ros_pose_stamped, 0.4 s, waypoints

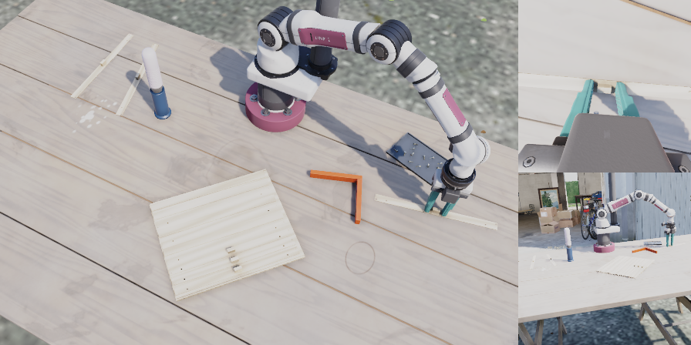R 120 501 15, 0 0 -100, 19 -98 0, 30. Camera 862 392 1091, -49 -25 -83, -46 89 0
pose: {position: {x: 0.1198, y: 0.5010, z: 0.0149}, orientation: {x: -0.995, y: -0.095, z: 0.001, w: 0.001}}
gripper: {position: 0.0297}

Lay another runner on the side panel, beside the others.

pose: {position: {x: 0.1197, y: 0.5010, z: 0.0154}, orientation: {x: -0.995, y: -0.095, z: 0.000, w: 0.002}}
gripper: {position: 0.0020}
